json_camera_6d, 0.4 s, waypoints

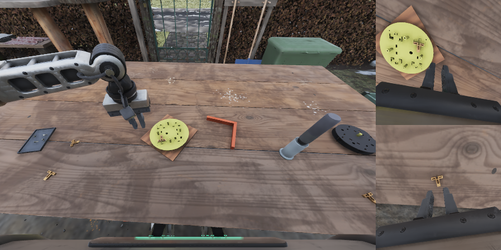R 550 192 325, 0 65 76, 97 -19 16, 22. L -168 -2 430, 0 63 78, -98 15 -12, 15. Base. Head 0 50. Camera 432, 0 -64 -77
{"right": {"position": [0.550, 0.192, 0.325], "rotation": [-0.245, -0.737, 0.630, 0.969, -0.188, 0.158], "gripper": 0.022}, "left": {"position": [-0.168, -0.002, 0.430], "rotation": [0.190, 0.765, -0.615, -0.982, 0.146, -0.121], "gripper": 0.015}, "base": [0.000, 0.000, 0.000], "head": [0.000, 0.874]}

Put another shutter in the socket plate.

{"right": {"position": [0.550, 0.193, 0.325], "rotation": [-0.244, -0.739, 0.628, 0.970, -0.188, 0.156], "gripper": 0.022}, "left": {"position": [-0.245, 0.004, 0.423], "rotation": [0.189, 0.764, -0.617, -0.982, 0.143, -0.124], "gripper": 0.015}, "base": [0.000, 0.000, 0.000], "head": [-0.001, 0.872]}
